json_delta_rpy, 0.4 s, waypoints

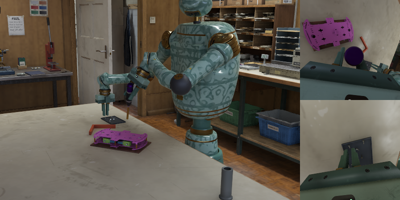R 389 -458 36, -1 0 -100, -100 -4 1, 10. L 422 -51 232, 45 -25 -86, 20 -91 37, 31. Base. Camera 1178 1574 626, -46 -86 -23, -88 47 1

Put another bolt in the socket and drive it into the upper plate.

{"right": {"position": {"x": -0.5, "y": 2.1, "z": -22.9}, "rotation": {"roll": -0.3, "pitch": -0.4, "yaw": 1.2}}, "left": {"position": {"x": -0.2, "y": 0.0, "z": 0.8}, "rotation": {"roll": -0.1, "pitch": 0.0, "yaw": 0.0}, "grip": 0.20}}
